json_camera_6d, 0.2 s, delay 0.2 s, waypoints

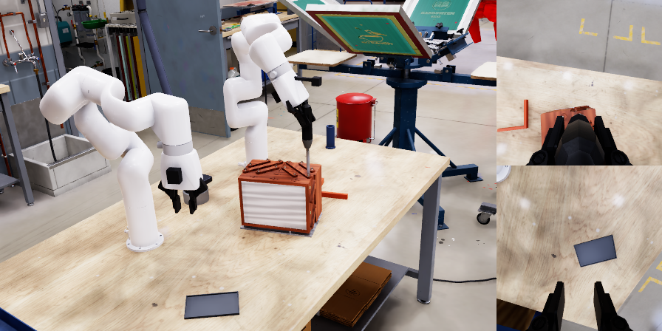R -168 100 1378, 6 92 39, 97 3 -23, 34. L 179 -150 1624, 50 86 12, -46 38 -81, 34. Camera 907, -7 -92 -39
{"right": {"position": [-0.168, 0.100, 1.378], "rotation": [0.227, -0.394, 0.891, 0.972, 0.033, -0.233], "gripper": 0.034}, "left": {"position": [0.179, -0.150, 1.624], "rotation": [0.734, -0.353, -0.580, -0.456, 0.377, -0.806], "gripper": 0.034}}

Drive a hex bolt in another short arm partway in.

{"right": {"position": [-0.167, 0.099, 1.377], "rotation": [0.227, -0.394, 0.891, 0.972, 0.033, -0.234], "gripper": 0.034}, "left": {"position": [0.187, -0.176, 1.635], "rotation": [0.728, -0.362, -0.582, -0.458, 0.374, -0.806], "gripper": 0.000}}
